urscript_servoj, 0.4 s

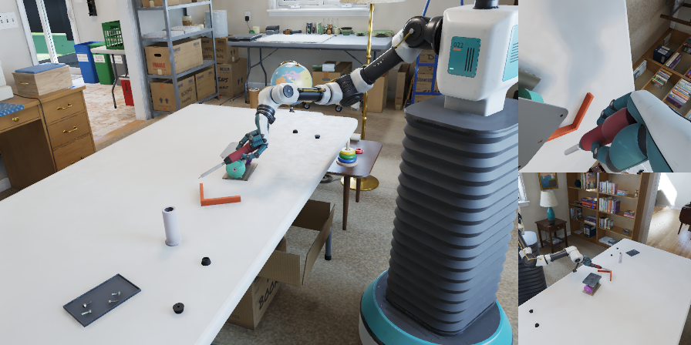R joints 14 46 90 70 -58 -132, 562 -464 136, 87 -22 -43, -3 86 -50, 23, tips 17 30 123, 23 68 126, 6 69 124, -10 43 56, -22 42 51. Torso joints 357. Base. Camera 1282 652 682, -52 -74 -43, -81 59 -4
servoj([0.2386, 0.8084, 1.5675, 1.2267, -1.0064, -2.3075])
rq_move(194)
set_thumb([0.017, 0.030, 0.123])
set_index([0.023, 0.068, 0.126])
set_middle([0.006, 0.069, 0.124])
set_ring([-0.010, 0.043, 0.056])
set_little([-0.022, 0.042, 0.051])
set_torso([0.357])
set_base([0.000, 0.000, 0.0000])

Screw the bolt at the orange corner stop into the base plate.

servoj([0.3087, 0.8767, 1.6005, 1.0851, -1.0874, -1.7818])
rq_move(234)
set_thumb([0.016, 0.047, 0.118])
set_index([0.022, 0.061, 0.124])
set_middle([0.006, 0.056, 0.119])
set_little([-0.021, 0.041, 0.051])
set_base([0.000, 0.000, 0.0005])
